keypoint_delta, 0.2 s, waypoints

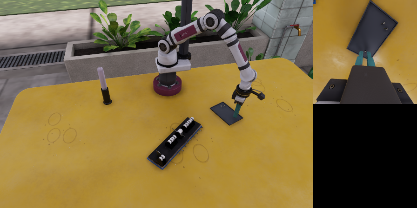R 387 827 809, 0 100 1, 55 -1 83, 11. Camera 860, -2 68 73, 100 2 0

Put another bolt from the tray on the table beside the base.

R500504501500500500500500500
